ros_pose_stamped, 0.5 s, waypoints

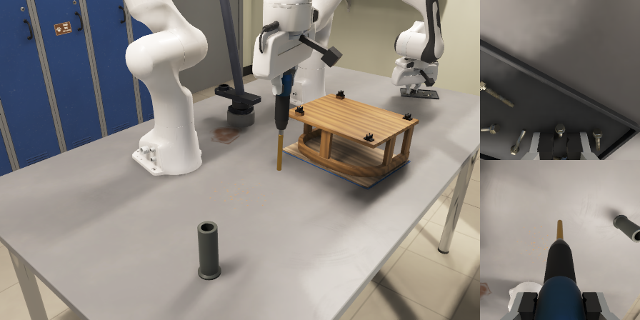R 470 -418 349, 0 -1 -100, 18 -98 1, 34. L 357 694 15, 0 0 -100, -54 -84 0, 10. Camera 939 -1093 620, -58 67 -47, 76 65 0
right_pose: {position: {x: 0.4701, y: -0.4176, z: 0.3494}, orientation: {x: 0.996, y: 0.091, z: 0.002, w: 0.004}}
right_gripper: {position: 0.0343}
left_pose: {position: {x: 0.3573, y: 0.6940, z: 0.0150}, orientation: {x: 0.960, y: -0.281, z: 0.001, w: 0.000}}
left_gripper: {position: 0.0101}

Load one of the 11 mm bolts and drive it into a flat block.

right_pose: {position: {x: 0.4831, y: -0.2183, z: 0.3651}, orientation: {x: 0.996, y: 0.094, z: 0.001, w: 0.001}}
right_gripper: {position: 0.0003}
left_pose: {position: {x: 0.3574, y: 0.6939, z: 0.0149}, orientation: {x: 0.960, y: -0.281, z: 0.001, w: 0.000}}
